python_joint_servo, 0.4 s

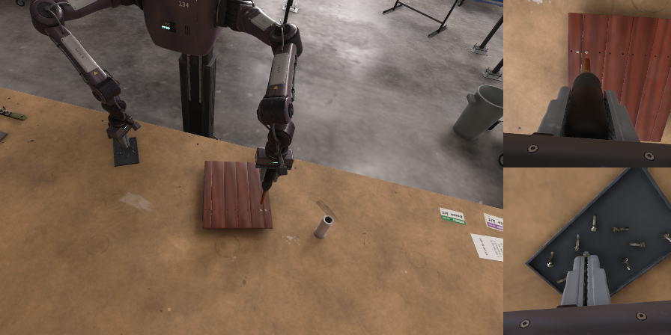R joints 86 31 -124 98 -53 -8 -107, 427 -139 22, 1 3 -100, 99 -13 0, 2. L joints 105 44 -124 49 -80 24 108, 584 475 232, 0 0 -100, 24 -97 0, 33. Torso joints 761. Base. Camera 1228 452 1038, -64 -4 -77, -21 97 12
right.servo_j([1.504, 0.540, -2.165, 1.709, -0.927, -0.135, -1.868])
right.gripper.move(0.002)
left.servo_j([1.841, 0.769, -2.161, 0.849, -1.392, 0.412, 1.879])
left.gripper.move(0.033)
torso.move(0.761)
base.move(0.000, 0.000, 0.000)

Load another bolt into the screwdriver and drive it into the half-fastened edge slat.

right.servo_j([1.412, 0.664, -2.089, 1.735, -0.594, -0.133, -1.966])
right.gripper.move(0.000)
left.servo_j([1.887, 0.799, -2.127, 1.120, -1.367, 0.418, 2.000])
left.gripper.move(0.001)
torso.move(0.764)
